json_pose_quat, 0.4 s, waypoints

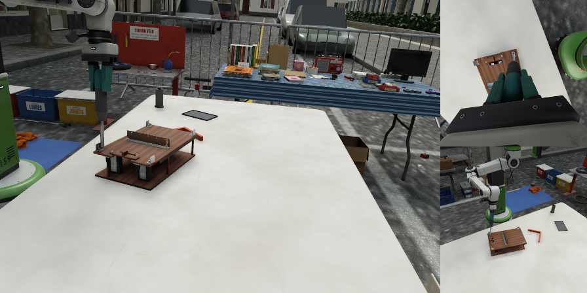R 594 -341 1021, 5 -18 -98, -95 30 -10, 32. Base. Camera 1051 -1332 1266, -9 93 -36, 99 13 7
{"arm": {"position": [0.594, -0.341, 1.021], "rotation": [0.033, 0.586, -0.805, 0.088], "gripper": 0.032}, "base": [0.000, 0.000, 0.000]}

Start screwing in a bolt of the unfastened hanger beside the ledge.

{"arm": {"position": [0.602, -0.369, 1.024], "rotation": [0.005, 0.588, -0.809, 0.018], "gripper": 0.000}}
